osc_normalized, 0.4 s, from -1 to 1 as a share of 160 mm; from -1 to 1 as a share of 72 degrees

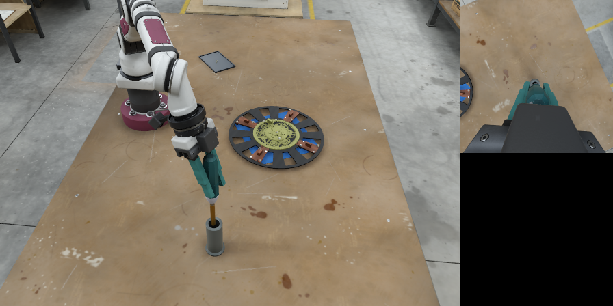R 306 -504 996, 30 -16 -94, -48 -88 0, 28. Camera 385 -996 1563, -7 72 -69, 100 10 0

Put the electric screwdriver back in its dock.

[0.008, -0.004, -0.416, 0.000, 0.000, -0.003, 0.99]
